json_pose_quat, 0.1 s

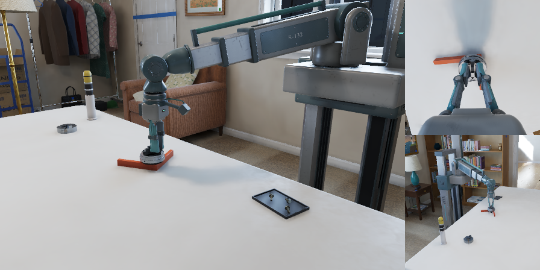R 559 -280 71, 0 0 -100, 91 42 0, 17. Base. Camera 1106 475 405, -66 -68 -31, -72 70 0
{"arm": {"position": [0.559, -0.280, 0.071], "rotation": [0.000, 0.538, 0.843, -0.002], "gripper": 0.017}, "base": [0.000, 0.000, 0.000]}

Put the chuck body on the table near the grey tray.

{"arm": {"position": [0.556, -0.277, 0.085], "rotation": [-0.001, 0.538, 0.843, -0.001], "gripper": 0.057}}
